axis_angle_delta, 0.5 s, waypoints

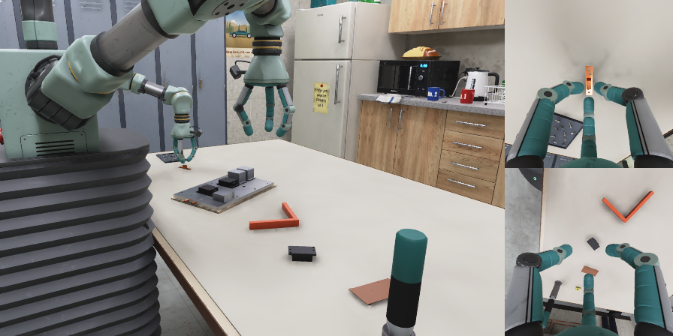R 415 -300 284, 0 0 -100, 98 -19 0, 58, tips 0 -37 147, 32 19 147, -32 19 146. L 492 440 40, 1 0 -100, -56 -83 -1, 20, tips 0 18 147, 15 -9 146, -15 -9 147. Base. Camera -10 -979 421, 48 83 -27, 87 -50 1

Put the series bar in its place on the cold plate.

right position: 0.0 0.0 0.0; gripper: 5.8; thumb: 0.0 0.1 0.0; index: 0.0 0.0 0.0; middle: -0.1 0.0 0.0
left position: 0.0 0.0 -2.4; rotation: -0.15 0.99 -0.08 1.0; gripper: 2.0; thumb: 0.0 0.0 -0.1; index: 0.0 0.0 0.0; middle: 0.0 0.0 0.0
base: 0.0 0.0 0.0
